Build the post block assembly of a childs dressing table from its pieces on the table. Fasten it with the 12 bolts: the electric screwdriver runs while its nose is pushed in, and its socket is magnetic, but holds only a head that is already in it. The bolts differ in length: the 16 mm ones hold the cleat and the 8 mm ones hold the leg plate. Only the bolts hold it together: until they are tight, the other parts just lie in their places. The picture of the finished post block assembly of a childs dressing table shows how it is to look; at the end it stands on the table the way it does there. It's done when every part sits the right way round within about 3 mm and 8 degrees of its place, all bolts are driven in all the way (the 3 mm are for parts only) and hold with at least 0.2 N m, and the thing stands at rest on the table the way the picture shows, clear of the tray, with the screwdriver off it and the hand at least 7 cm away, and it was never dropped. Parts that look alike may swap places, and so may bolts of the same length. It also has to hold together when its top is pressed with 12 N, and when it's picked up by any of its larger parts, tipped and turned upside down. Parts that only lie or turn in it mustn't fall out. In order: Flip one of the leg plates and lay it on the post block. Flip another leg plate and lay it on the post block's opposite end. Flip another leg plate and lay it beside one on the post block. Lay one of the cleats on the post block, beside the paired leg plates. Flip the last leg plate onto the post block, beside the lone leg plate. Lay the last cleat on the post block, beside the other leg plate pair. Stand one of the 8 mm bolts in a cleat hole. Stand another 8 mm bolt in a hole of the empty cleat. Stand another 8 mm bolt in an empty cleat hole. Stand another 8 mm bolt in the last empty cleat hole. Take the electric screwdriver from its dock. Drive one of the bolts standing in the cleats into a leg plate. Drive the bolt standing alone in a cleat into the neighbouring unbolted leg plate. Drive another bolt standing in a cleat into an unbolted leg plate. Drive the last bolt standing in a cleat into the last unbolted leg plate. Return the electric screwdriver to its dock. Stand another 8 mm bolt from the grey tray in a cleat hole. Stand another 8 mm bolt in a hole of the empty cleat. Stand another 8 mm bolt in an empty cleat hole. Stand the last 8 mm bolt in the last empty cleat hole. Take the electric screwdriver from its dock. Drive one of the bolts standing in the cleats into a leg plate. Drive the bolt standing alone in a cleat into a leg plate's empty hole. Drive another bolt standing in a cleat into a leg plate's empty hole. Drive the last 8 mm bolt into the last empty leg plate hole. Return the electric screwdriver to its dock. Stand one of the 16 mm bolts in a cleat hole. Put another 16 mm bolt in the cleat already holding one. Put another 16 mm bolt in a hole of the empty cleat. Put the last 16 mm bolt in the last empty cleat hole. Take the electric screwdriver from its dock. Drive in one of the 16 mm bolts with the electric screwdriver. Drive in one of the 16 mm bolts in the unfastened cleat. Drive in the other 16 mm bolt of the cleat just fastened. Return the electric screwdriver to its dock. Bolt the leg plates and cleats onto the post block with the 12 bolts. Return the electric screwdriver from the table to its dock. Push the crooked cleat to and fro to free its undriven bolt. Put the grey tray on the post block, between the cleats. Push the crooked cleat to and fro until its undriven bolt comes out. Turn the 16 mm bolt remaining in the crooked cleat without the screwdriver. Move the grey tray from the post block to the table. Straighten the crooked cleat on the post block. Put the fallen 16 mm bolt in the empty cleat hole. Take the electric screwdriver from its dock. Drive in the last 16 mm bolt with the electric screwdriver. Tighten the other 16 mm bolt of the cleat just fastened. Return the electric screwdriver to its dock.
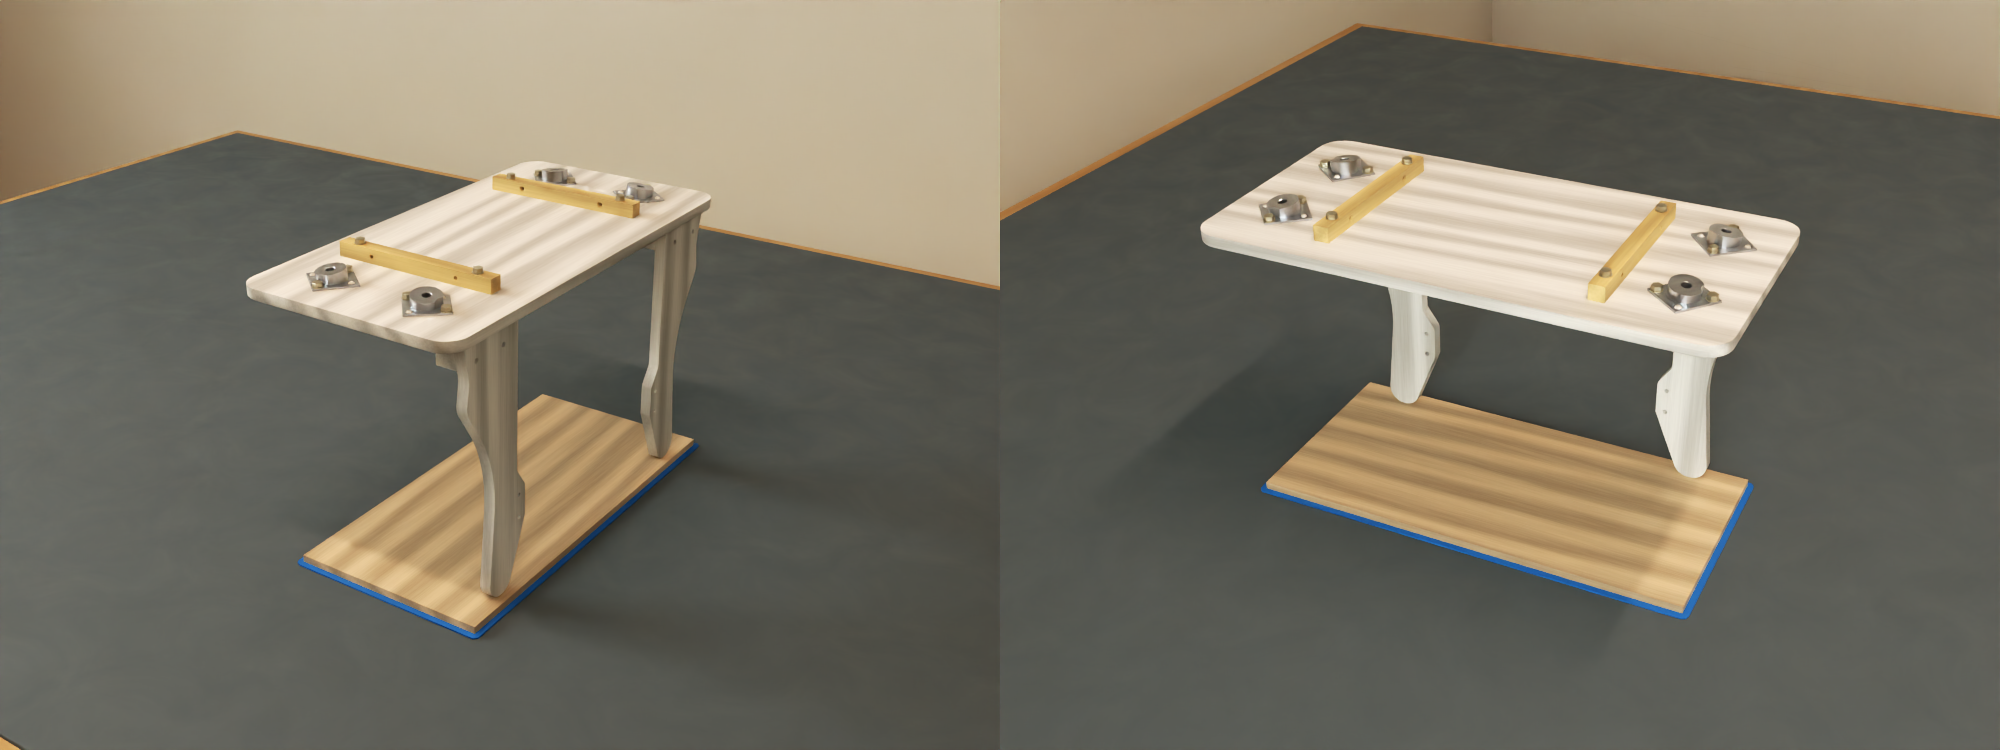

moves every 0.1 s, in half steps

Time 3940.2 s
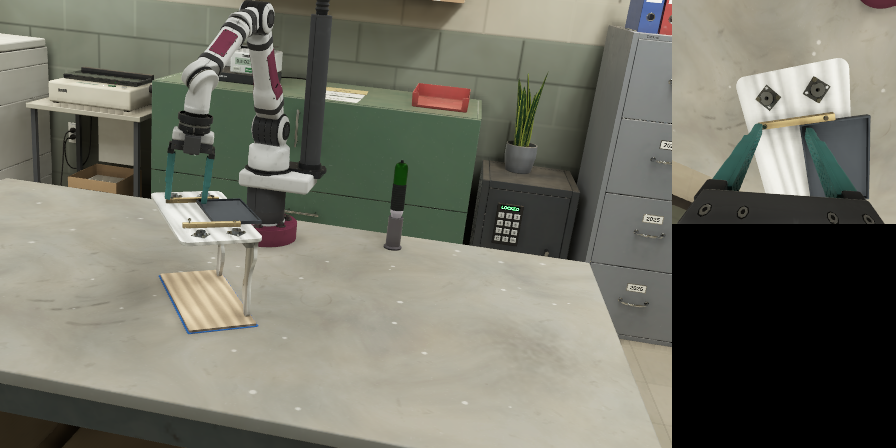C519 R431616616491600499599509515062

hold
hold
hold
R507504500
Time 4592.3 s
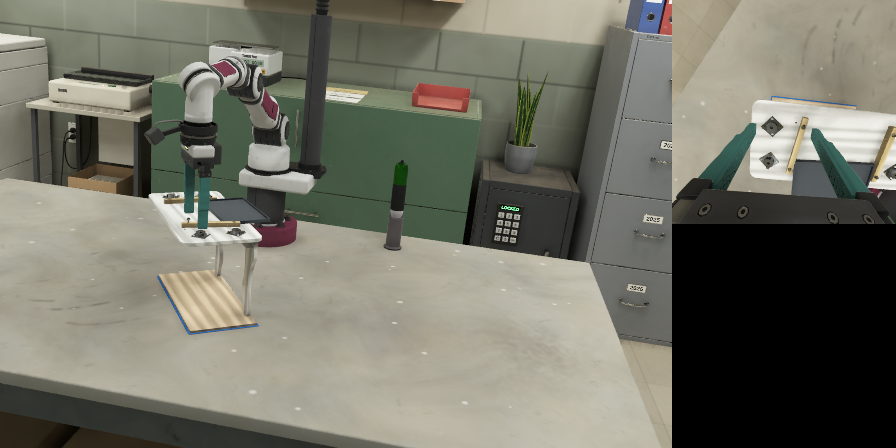C519 R443612575500600501456499590080

R500518500
R500522500
R499518498
R500514500
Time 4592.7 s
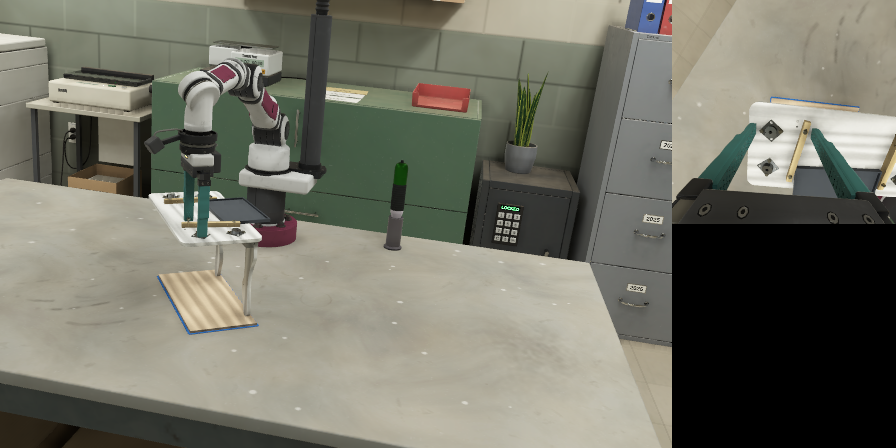C519 R443616575500600501456499590080

R500512500
hold
hold
R500500500
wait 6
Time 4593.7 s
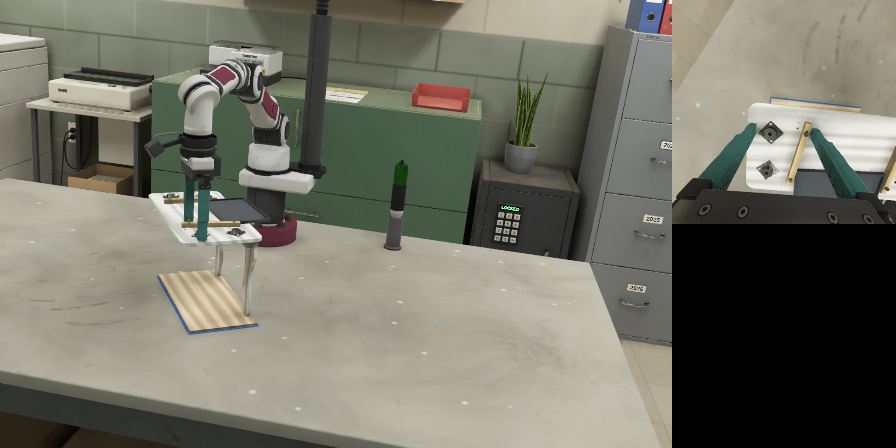C519 R443618575500600501456499590080

R500500500501500502492
hold
hold
hold
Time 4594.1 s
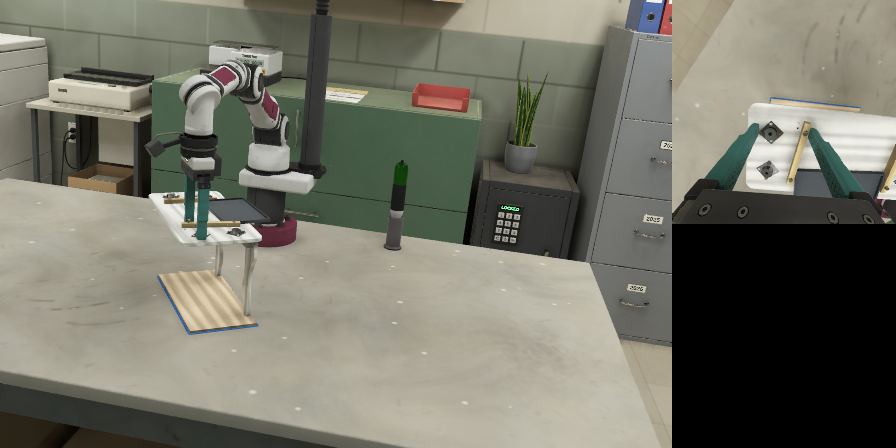C519 R443618575499600501456499590072

R500500500500500500483
R502500499
hold
R500502500
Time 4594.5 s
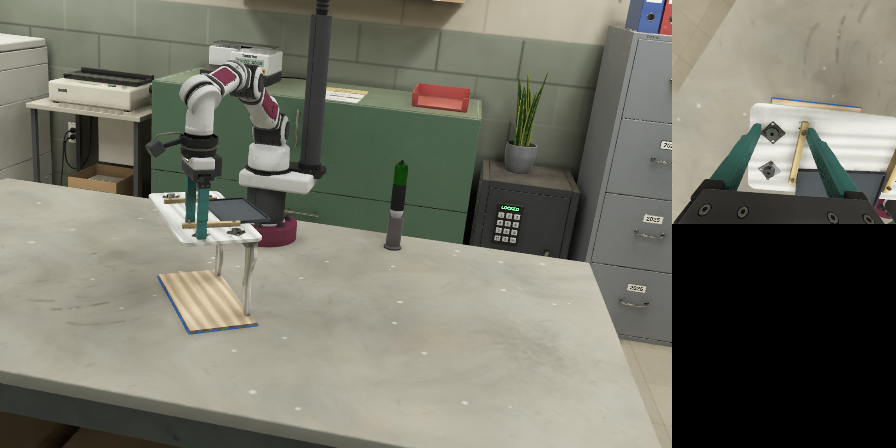C519 R444618574499600501456499590065

hold
R500500500
R502500499500498500500
hold
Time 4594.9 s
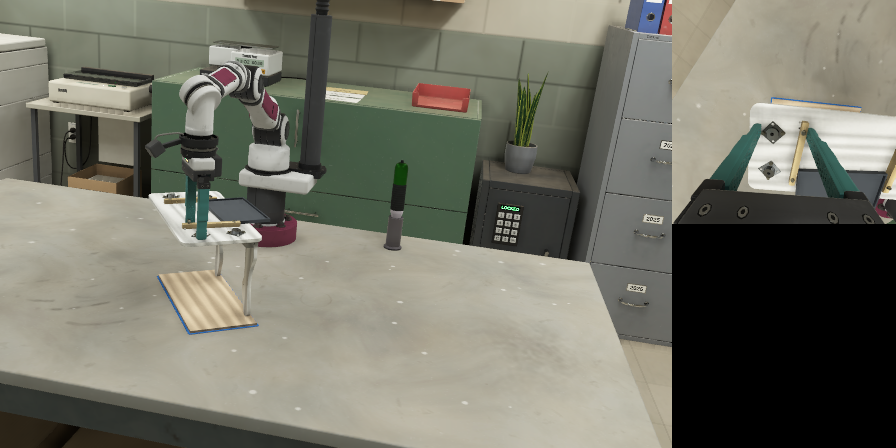C519 R444618574499600501456499590065

hold
hold
hold
hold
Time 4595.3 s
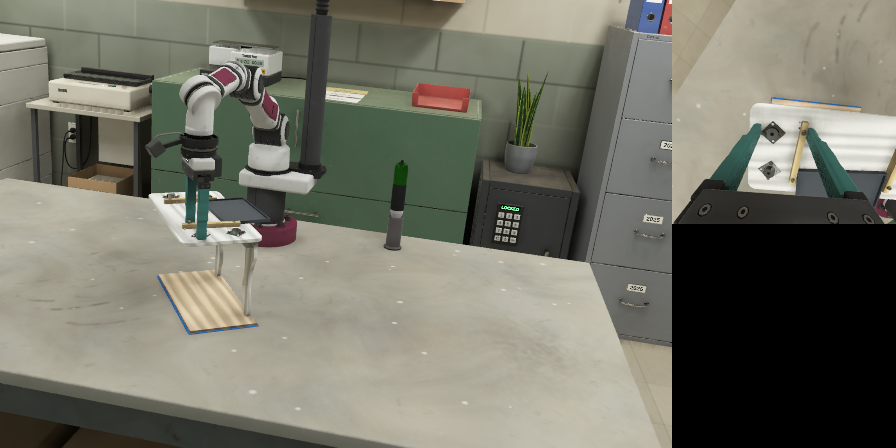C519 R444618574499600501456499590065

hold
hold
hold
hold
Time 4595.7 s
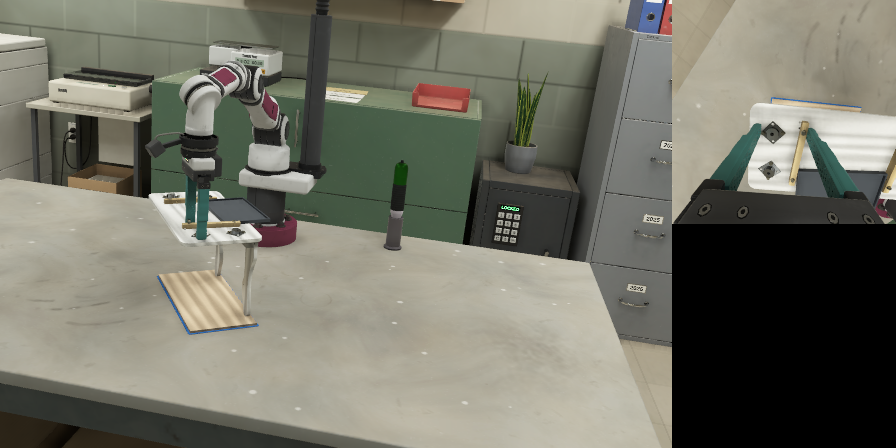C519 R444618574499600501456499590065

hold
R502500499500498500514
R502500499500498500510
hold
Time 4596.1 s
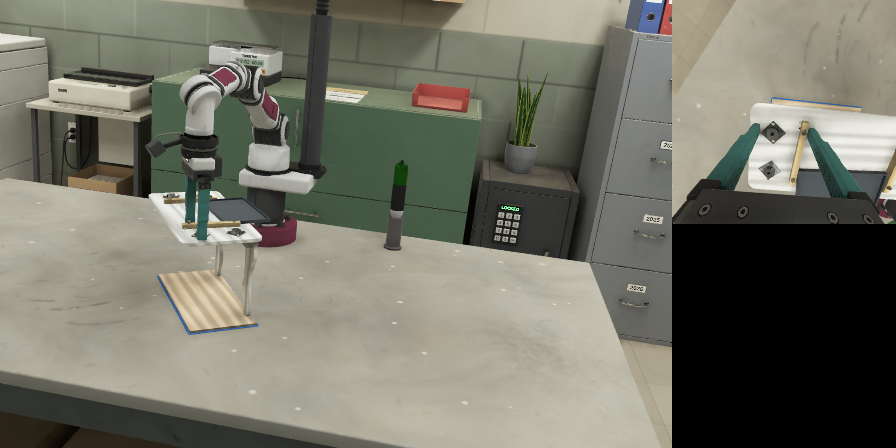C519 R444618574499600501456499590077

hold
R500498500
R500488500
R500480500
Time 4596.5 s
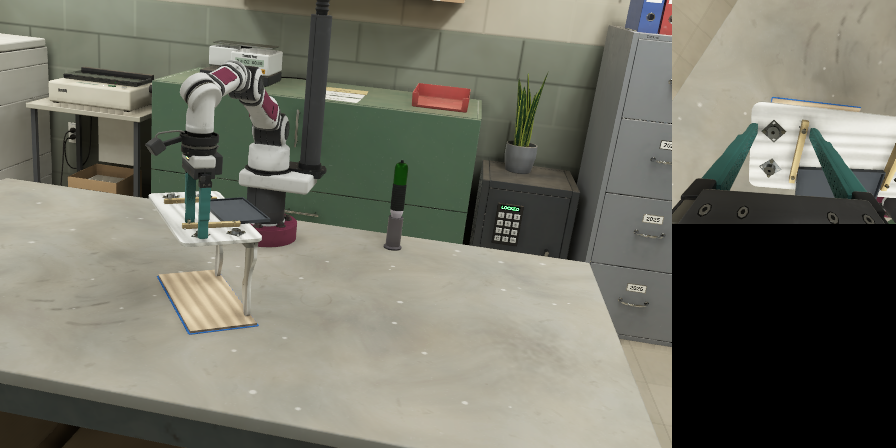C519 R444617574499600501456499590075

R500478500
R500480500500514500500
R499488498500554500500
R499496498500592500484
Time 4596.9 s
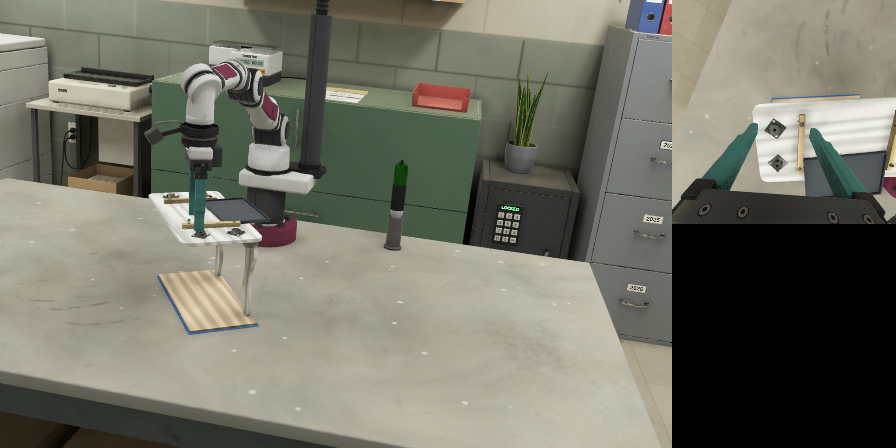C519 R444613574499600501480499598075

R500500500500610500500
R501502502500612500500
R501500502500612500500
R504498509500600500500
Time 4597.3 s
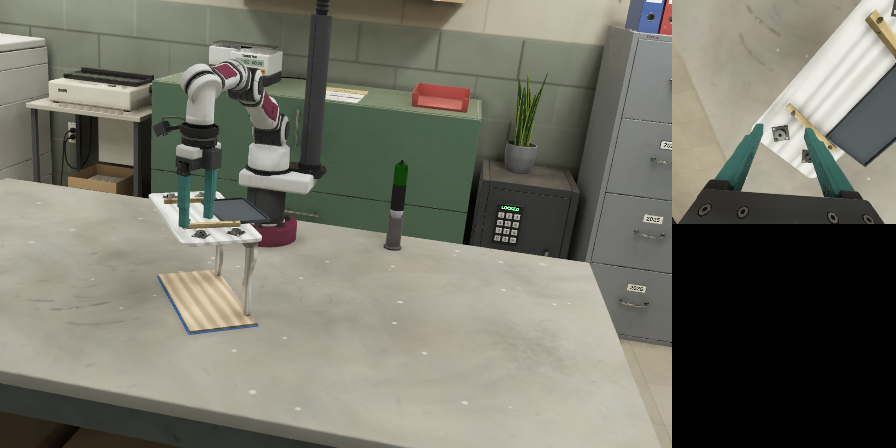C519 R444613574499600501556500583059

R512498536500568500500
R522498563500536500500
R530498580502522499500
R530498585502520499500
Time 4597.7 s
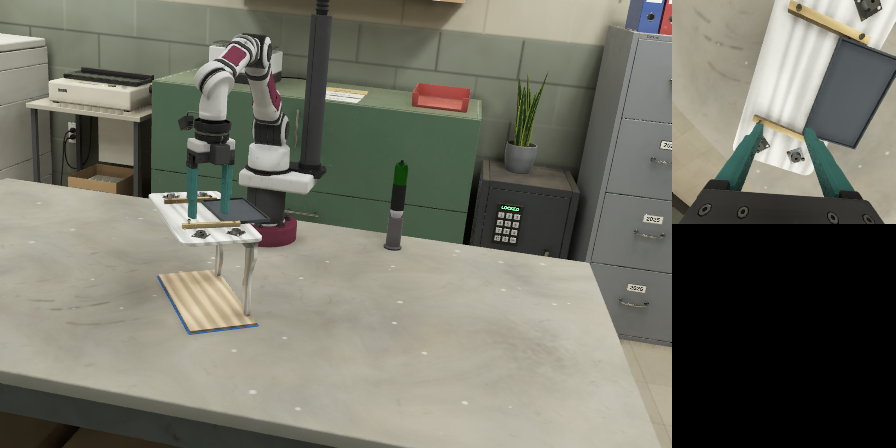C519 R448613588500600500577500564059

R533500585502520499500
R533500585502520499500
R534500587503520500500
R532500583503520500500
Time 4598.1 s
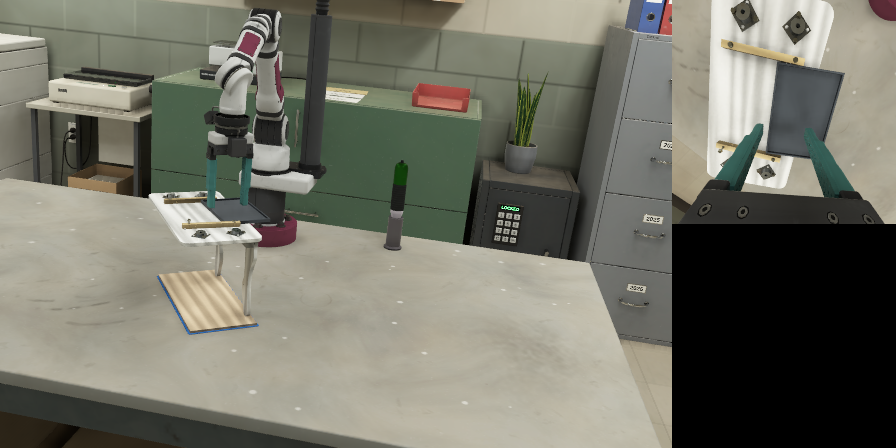C519 R455613605499600499586501551059

R522500556504514499500
R509500523
R502508503
R500516500
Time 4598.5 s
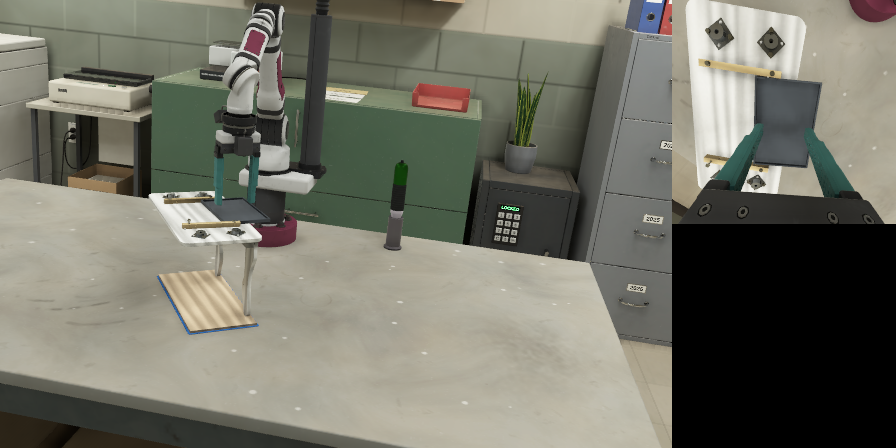C519 R457614610500600501588500547059

R500518500
R500514500
R500512500
R500508500
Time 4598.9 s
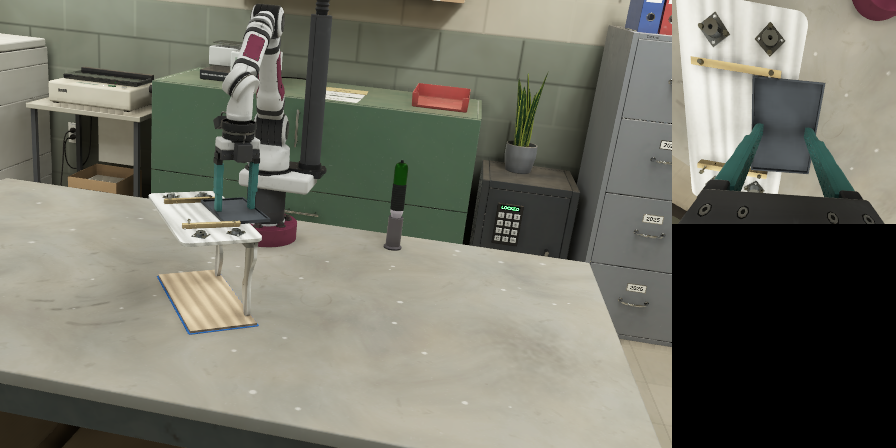C519 R457617610500600501588500548059

R500504500
R500502500
hold
hold
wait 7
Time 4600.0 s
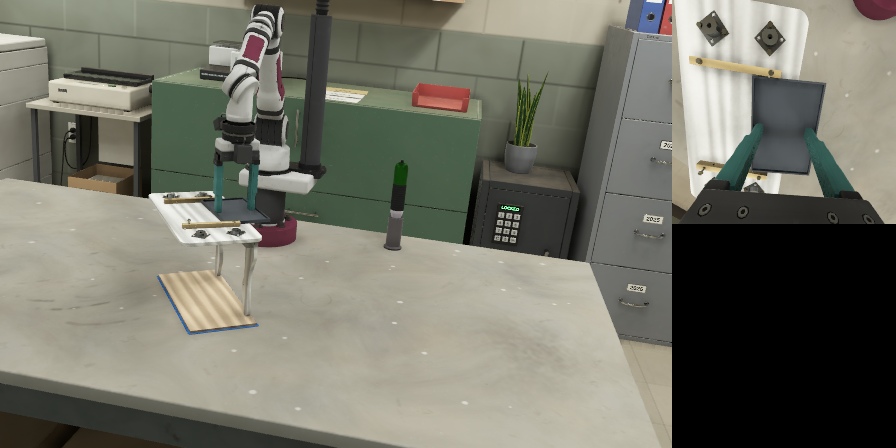C519 R457617610500600501588500548059

R500500500500500500520
hold
hold
hold
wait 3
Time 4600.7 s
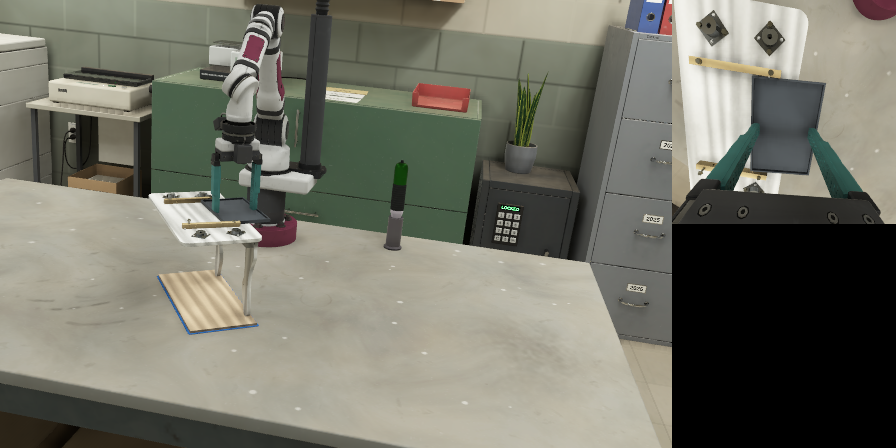C519 R457617610500600501588499548070

hold
hold
hold
hold
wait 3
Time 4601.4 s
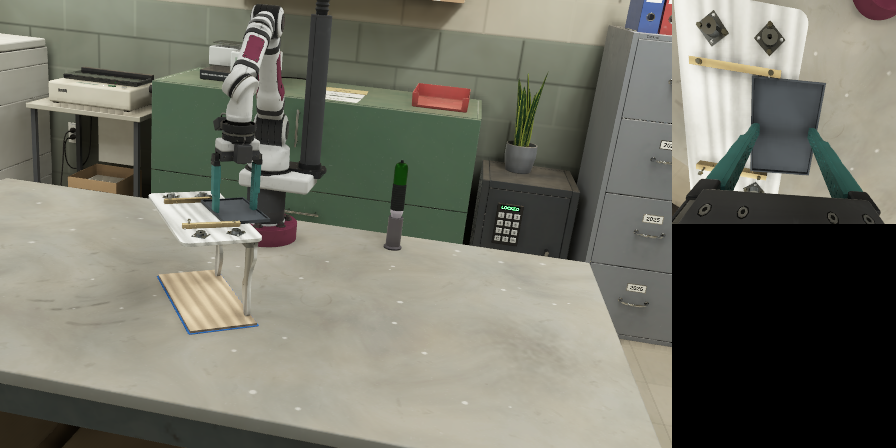C519 R457617610500600501588499548070

hold
hold
hold
hold
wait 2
